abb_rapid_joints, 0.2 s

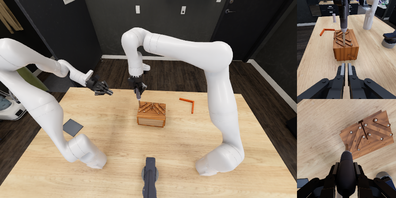R joints 34 38 -37 60 21 88 -95, 398 98 1070, -1 1 -100, -50 -86 -1, 29. L joints -42 39 -19 97 -36 88 139, 426 301 1019, -15 -87 -47, -98 18 0, 5. Camera -84 4 1581, 64 4 -77, 6 -100 0
T_ROB_R: MoveAbsJ [33.8,37.6,-37.4,59.5,21.2,88.4,-95.4], vmax, fine, tool0;
T_ROB_R: g_MoveTo 28.8;
T_ROB_L: MoveAbsJ [-42.2,38.6,-18.7,96.8,-36.4,88.2,139.0], vmax, fine, tool0;
T_ROB_L: g_MoveTo 4.9;

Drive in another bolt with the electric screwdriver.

T_ROB_R: MoveAbsJ [33.6,37.7,-37.4,60.5,21.2,87.5,-95.6], vmax, fine, tool0;
T_ROB_R: g_MoveTo 19.4;
T_ROB_L: MoveAbsJ [-42.2,38.6,-18.7,96.8,-36.3,88.2,139.0], vmax, fine, tool0;
T_ROB_L: g_MoveTo 7.4;
